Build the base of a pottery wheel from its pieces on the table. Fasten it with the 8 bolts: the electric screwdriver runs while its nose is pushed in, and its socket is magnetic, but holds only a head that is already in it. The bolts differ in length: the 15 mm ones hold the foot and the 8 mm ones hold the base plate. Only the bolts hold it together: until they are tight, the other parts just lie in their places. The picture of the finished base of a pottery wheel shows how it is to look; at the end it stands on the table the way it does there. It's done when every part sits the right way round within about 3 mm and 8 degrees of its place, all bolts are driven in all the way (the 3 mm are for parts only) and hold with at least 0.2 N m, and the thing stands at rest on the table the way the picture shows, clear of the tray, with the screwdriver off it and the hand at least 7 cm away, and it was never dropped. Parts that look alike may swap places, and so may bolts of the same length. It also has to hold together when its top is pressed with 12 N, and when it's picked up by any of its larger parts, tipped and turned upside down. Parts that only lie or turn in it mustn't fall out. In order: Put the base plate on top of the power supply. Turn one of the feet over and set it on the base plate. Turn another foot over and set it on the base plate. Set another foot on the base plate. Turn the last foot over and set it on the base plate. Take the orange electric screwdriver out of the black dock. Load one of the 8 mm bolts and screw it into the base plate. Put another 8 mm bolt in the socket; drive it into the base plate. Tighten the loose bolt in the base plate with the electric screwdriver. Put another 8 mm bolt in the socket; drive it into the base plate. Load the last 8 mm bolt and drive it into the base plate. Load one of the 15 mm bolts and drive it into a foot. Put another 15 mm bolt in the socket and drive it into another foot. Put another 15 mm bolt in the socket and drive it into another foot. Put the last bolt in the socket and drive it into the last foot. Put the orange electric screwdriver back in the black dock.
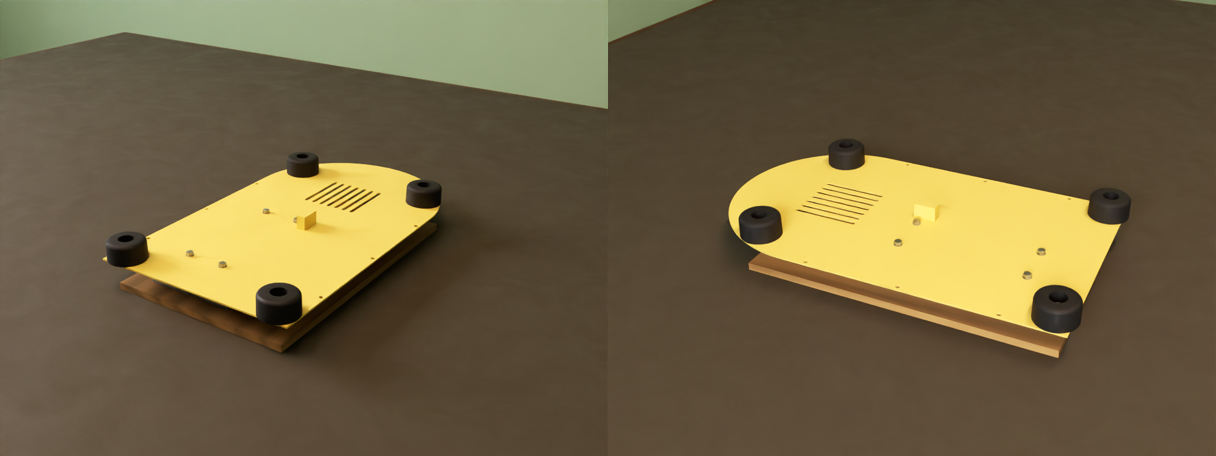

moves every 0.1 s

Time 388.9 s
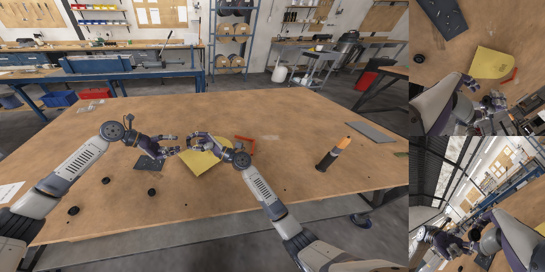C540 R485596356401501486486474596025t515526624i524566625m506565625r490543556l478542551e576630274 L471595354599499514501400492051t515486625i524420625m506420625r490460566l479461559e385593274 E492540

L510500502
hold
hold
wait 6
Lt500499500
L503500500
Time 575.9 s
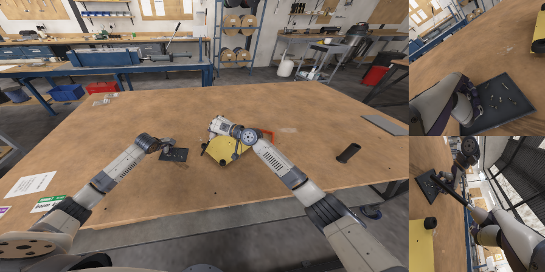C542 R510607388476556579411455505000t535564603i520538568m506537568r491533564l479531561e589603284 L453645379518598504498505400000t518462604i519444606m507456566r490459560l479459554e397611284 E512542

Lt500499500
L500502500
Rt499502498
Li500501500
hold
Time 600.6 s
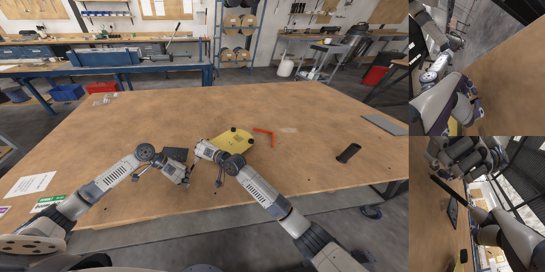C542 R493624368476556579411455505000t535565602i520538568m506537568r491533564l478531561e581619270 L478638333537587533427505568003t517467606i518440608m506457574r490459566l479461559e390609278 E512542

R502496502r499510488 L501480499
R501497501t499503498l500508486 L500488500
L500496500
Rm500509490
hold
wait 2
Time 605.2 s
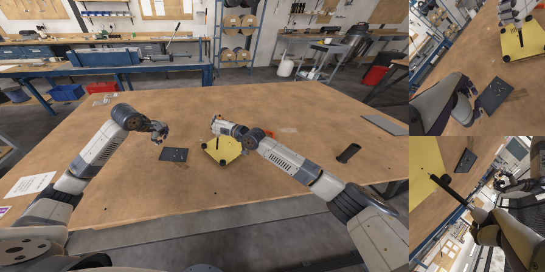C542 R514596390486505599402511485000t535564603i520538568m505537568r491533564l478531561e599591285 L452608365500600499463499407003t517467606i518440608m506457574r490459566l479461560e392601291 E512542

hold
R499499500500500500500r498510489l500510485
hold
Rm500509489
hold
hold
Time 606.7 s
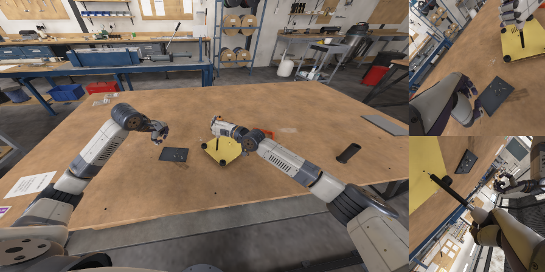C542 R514597389486504599402511485000t535564603i520538568m506537568r491532564l478531561e600592285 L452608365500600499463499407003t517467606i518440608m506457574r490459566l479461560e392601291 E512542

R500505499t500501499
R500503500i501509490
R500501500
Rt499502499
hold
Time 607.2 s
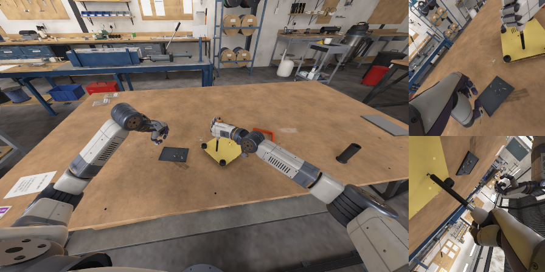C542 R514599389486504599402511485000t535564602i520538568m505537568r491532564l478531561e600592285 L451608365500600499463499407003t517467606i518440608m506457574r490459566l479461560e392601291 E512542

R500500500500500500500
Rt499502498
hold
Rt499503498
hold
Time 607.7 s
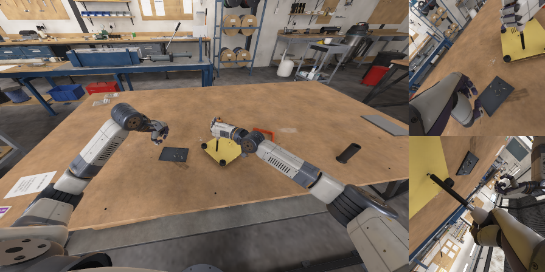C542 R514599389486504599402511485000t535565602i520538568m505537568r491532564l478531561e600592285 L451608365500600499463499407003t517467606i518440608m506457574r490459566l479461560e392601291 E512542

hold
Rr499510488
Ri502509490l500510485
R500500502
R501501505t499502499
Rt500501500
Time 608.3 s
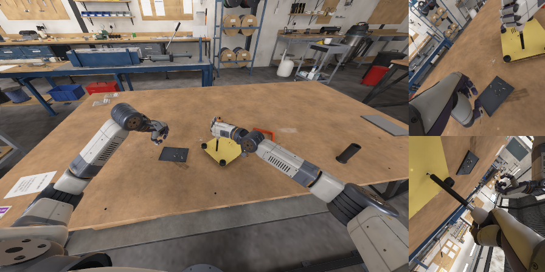C542 R514599390486504599402511485000t535565602i520538568m506537567r491532563l478531561e600591286 L451608365500600499463500407003t517467606i518440608m506457574r490459566l479461560e392601291 E512542

R499501500i501509490 L500500500
R499499498r499511489
R502499499t499501499m500509491
R502498501
R500499502
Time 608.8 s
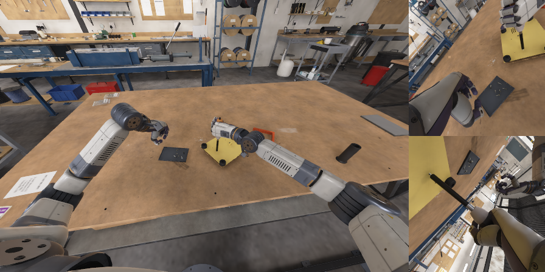C542 R515599390486504599402511485000t535564602i520538568m506537568r491533564l478531561e600590286 L452608365500600499463499407003t517467606i518440608m506457574r490459566l479461560e392601291 E512542

R498499501
R499499498l499510485
hold
R501499499
R501499501
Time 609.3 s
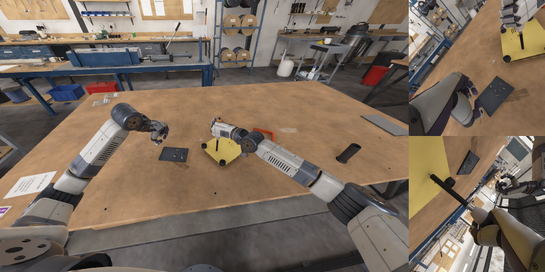C542 R514599390486504599402511485000t535564602i520538568m506537568r491533564l478531561e600591285 L451608365500600499463499407003t517467606i518440608m506457574r490459566l479461560e392601291 E512542

Rl500510485
Rl499510485
hold
hold
hold
Ri500509490
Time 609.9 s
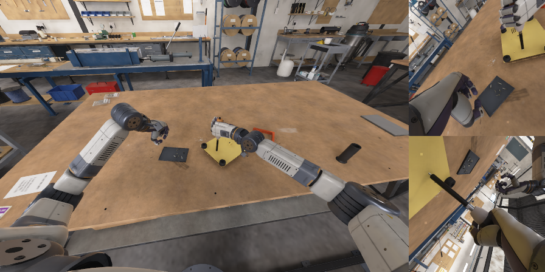C542 R515599390486504599402511485000t535564602i520538568m506537568r491533564l478531561e600591286 L452608365500600499463499407003t517467606i518440608m506457574r490459566l479461560e392601291 E512542

hold
hold
hold
R500500500l500510485
R500502500t499502499i501509490
Rm499509490
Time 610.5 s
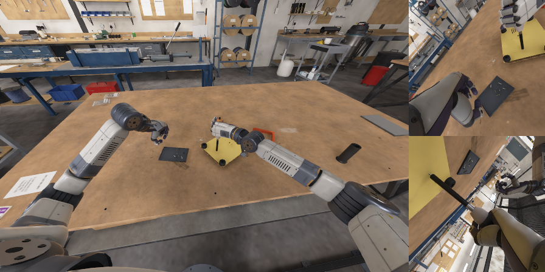C542 R515599390486504599402511485000t535564602i520538568m506537568r491533564l478531561e600590286 L452608365500600499463499407003t517467606i518440608m506457574r490459566l479461560e392601291 E512542

R500502501
hold
Rt499502499m500509490
R501501500t499503499
hold
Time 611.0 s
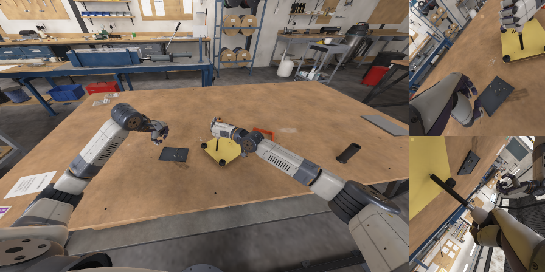C542 R515600390486504599402511485000t534565602i520538568m505537568r491533564l478531561e600590286 L452608365500600499463500407003t517467606i518440608m506457574r490459566l479461560e392601291 E512542

hold
Rt500501499
R500501500i502509490l499510485
hold
hold
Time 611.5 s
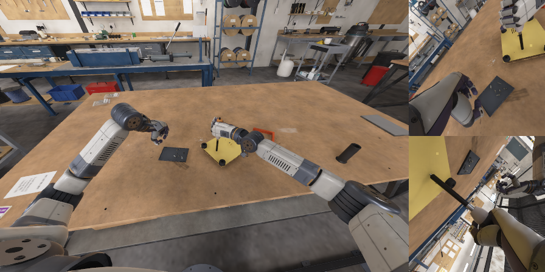C542 R515600390486504599402511485000t535564603i520538568m505537568r491533564l478531561e600590286 L452608365500600499463500407003t517467606i518440608m506457574r490459566l479461560e392601291 E512542

hold
hold
R499501501
Rr498510489
R499501498i501509490
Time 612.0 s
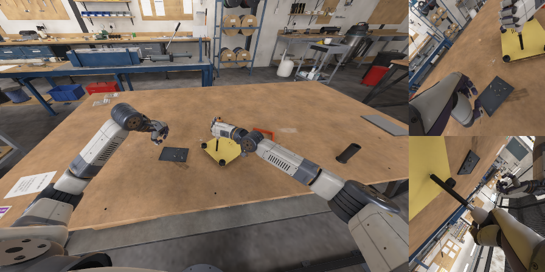C542 R515600391486505599402511485000t535564603i520538568m505537568r491532564l478531561e600590286 L452608365500600499463500407003t517467606i518440608m506457574r490459566l479461560e392601291 E512542

R500501497
R502501500
R501500502
R499501502
R498501500
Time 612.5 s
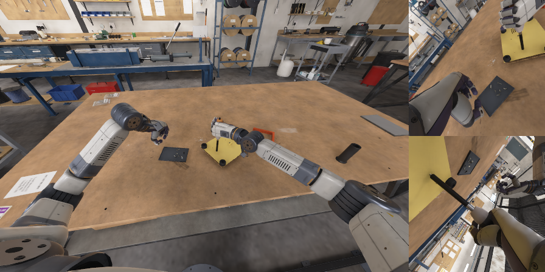C542 R515600391486505599402511485000t535564603i520538568m505537568r490532564l478531561e600590286 L452608365500600500463500407003t517467606i518440608m506457574r490459566l479461560e392601291 E512542

R500501499
R502501498
R501501499r499510489
R500501501m501509490
hold
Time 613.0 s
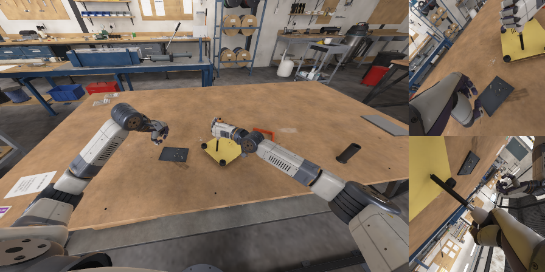C542 R515600390486505599402511485000t535564603i520538568m505537568r491532564l478531561e600590286 L452608365500600500463500407003t517467606i518440608m506457574r490459566l479461560e392601291 E512542

hold
Rl500510485
Rm500509490
Ri500509490
R500500500
Rr499511489
R500499500m499509490
hold
Rt499502499i501509490
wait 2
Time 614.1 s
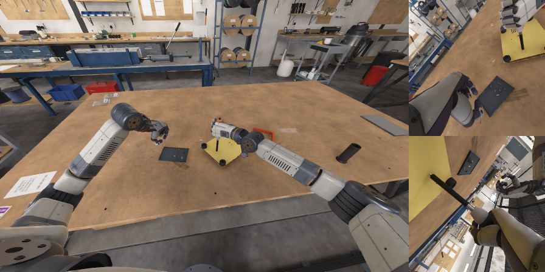C542 R515600390486505599402511485000t535564603i520538568m505537568r491533564l478531561e600590286 L452608365500600499463499407003t517467606i518440608m506457574r490459566l479461560e392601291 E512542

Rt499502498
hold
Rt499503498
hold
Ri502509490
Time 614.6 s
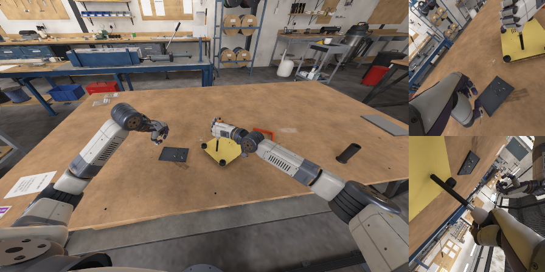C542 R515600390486505599402511485000t535565602i520538568m505537568r491533564l478531561e600590286 L452608365500600499463500407003t517467606i518440608m506457574r490459566l479461560e392601291 E512542

hold
Rt499501499
R499500500t499501500m500509490l499510486
R499501500
R499503499t500501500
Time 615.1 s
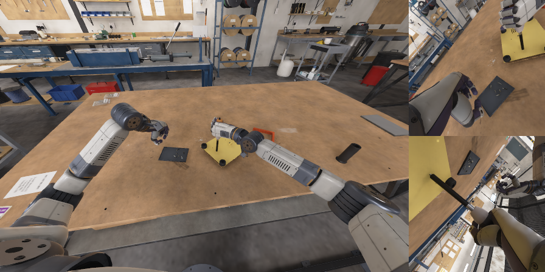C542 R515600390486504599402511485000t535564602i520538568m505537568r491533564l478531561e600590286 L452608365500600499463500407003t517467606i518440608m506457574r490459566l479461560e392601291 E512542

R500505500
R500506500
R500507501i501509490
R500507501l499510485
hold
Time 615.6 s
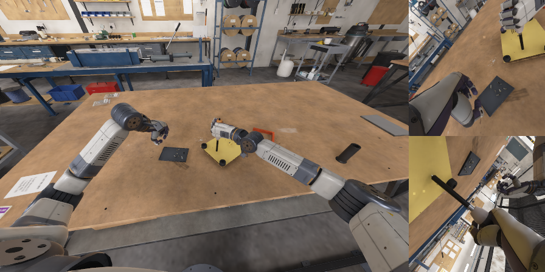C542 R515601391486505599402511485000t535564603i520538568m505537568r491533564l478531561e600589287 L452608365500600500463500407003t517467606i518440608m506457574r490459566l479461560e392601291 E512542

Rl500509486
Rr499510488
R500504500
R500502499e498507497
R499500498
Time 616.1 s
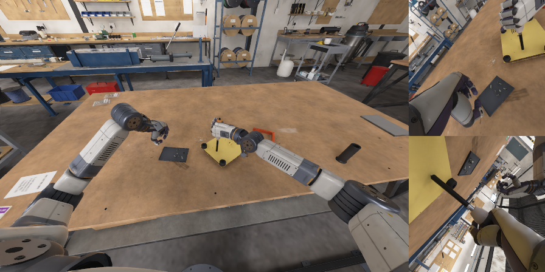C542 R515600391486505599402511485000t535564603i520538568m505537568r491532564l478531561e600590286 L452608365500600500463500407003t517467606i518440608m506457574r490459566l479461560e392601291 E512542

R499500498
Rm501509489
R500501499l500509485
hold
Ri500509490
Rm500509490
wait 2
Rt499502499
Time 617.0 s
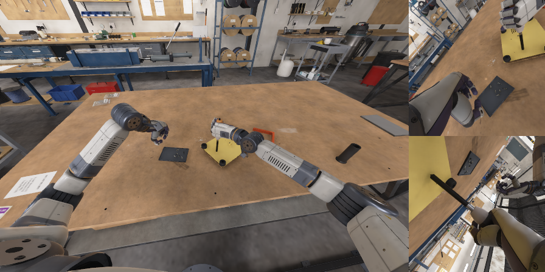C542 R515600390486504599402511485000t535564603i520538568m506537567r491532563l478531561e599591285 L452609365500600499463500407003t517467606i518440608m506457574r490459566l479461560e392601291 E512542

Rm499509490
Rt499502498r499511489
Ri501509490
R500503500
R500504501t499502499
R500505501m500509490
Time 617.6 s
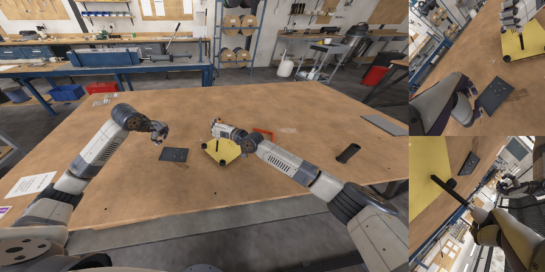C542 R515601390486504599402511485000t535565602i520538568m505537567r491533564l478531561e599591286 L452608365500600500463500407003t517467606i518440608m506457574r490459566l479461560e392601291 E512542

R500505501i502509490
R500505501
R500505501
R500505501t499501499
Rt500501500
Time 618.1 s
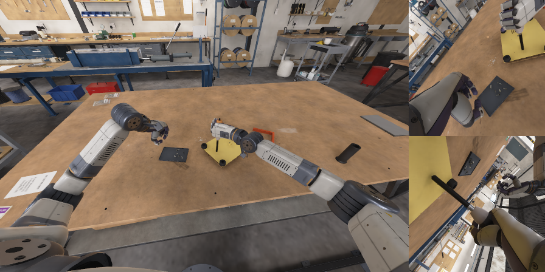C542 R515601391486505599402511485000t535565602i520538568m505537567r491533564l478531561e600590287 L452608365500600500463500407003t517467606i518440608m506457574r490459566l479461560e392601291 E512542

hold
hold
hold
hold
hold
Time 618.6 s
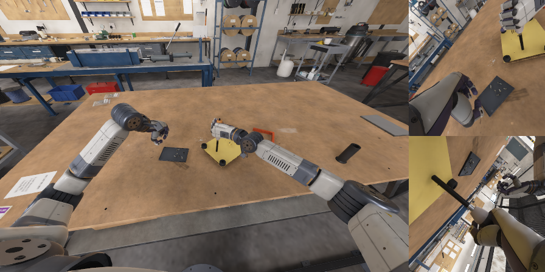C542 R515601391486505599402511485000t535564603i520538568m505537567r491533564l478531561e600590287 L452608365500600500463500407003t517467606i518440608m506457574r490459566l479461560e392601291 E512542

Ri501509490
hold
hold
hold
hold
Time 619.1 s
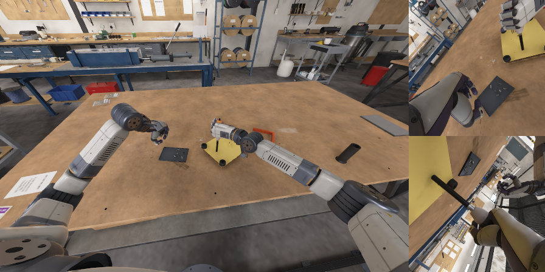C542 R515601391486505599402511485000t535564603i520538568m505537567r491533564l478531561e600590287 L452608365500600500463500407003t517467606i518440608m506457574r490459566l479461560e392601291 E512542

R499504500
R499506500l500509486
Rm500509491
R500506500
R500506500
